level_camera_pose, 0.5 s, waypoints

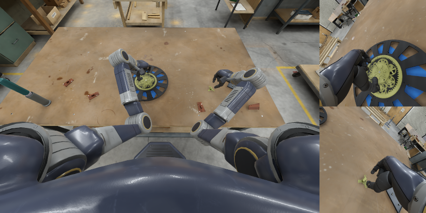R 344 532 420, -6 99 9, -10 -10 99, 14, tips 15 26 125, 15 67 125, 6 43 74, -10 41 66, -21 39 60. L -96 534 481, 1 100 2, -60 2 -80, 31, tips 16 -16 107, 16 -79 108, 6 -44 74, -10 -40 66, -21 -39 60. Base. Head 0 64. Camera 1349, 0 90 44, 100 0 0
R586633355494599509490490599014t500500500i500500500m500500500r500500500l500500500 L476634370501600502440502420031t500500500i500500500m500500500r500500500l500500500 B500500500 E500500

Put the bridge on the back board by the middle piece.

R585632355500600500522499598014l501500500 Lt501500500
